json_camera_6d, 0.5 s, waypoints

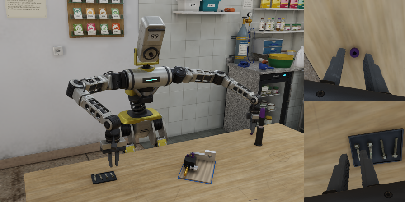R -180 297 1374, -1 95 30, -91 12 -39, 18. L 659 189 1908, -1 95 30, -8 30 -95, 30. Base. Camera 779, 1 -95 -30
{"right": {"position": [-0.180, 0.297, 1.374], "rotation": [0.405, 0.277, -0.871, -0.914, 0.116, -0.388], "gripper": 0.018}, "left": {"position": [0.659, 0.189, 1.908], "rotation": [0.996, 0.035, -0.077, -0.084, 0.300, -0.950], "gripper": 0.030}, "base": [0.000, 0.000, 0.000]}

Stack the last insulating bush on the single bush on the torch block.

{"right": {"position": [-0.180, 0.297, 1.374], "rotation": [0.405, 0.277, -0.871, -0.914, 0.116, -0.388], "gripper": 0.018}, "left": {"position": [0.657, 0.206, 1.914], "rotation": [0.996, 0.035, -0.078, -0.084, 0.300, -0.950], "gripper": 0.030}, "base": [0.000, 0.000, 0.000]}
